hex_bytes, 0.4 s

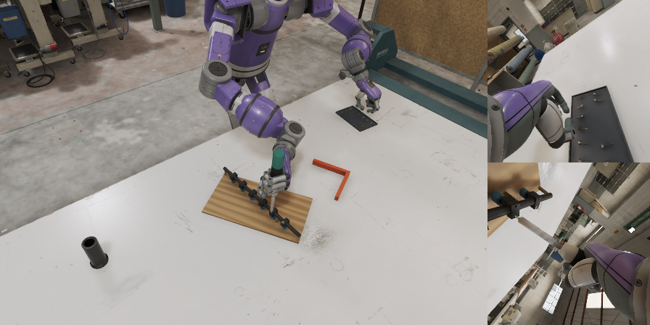R 33 658 586, -85 2 -53, 53 4 -85, 0, tips 35 63 103, 20 37 69, 6 36 68, -10 33 62. L 506 811 1153, 2 100 -2, -79 3 62, 3, tips 17 -34 107, 18 -61 108, 7 -43 74, -10 -40 66. Base. Camera 1596, 0 69 72, 100 -1 0

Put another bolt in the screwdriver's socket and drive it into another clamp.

81080E80E7FF807819FFF800800800800800800800800800800800800800800800800800800F5C800800800800800800800800800800800800800800800
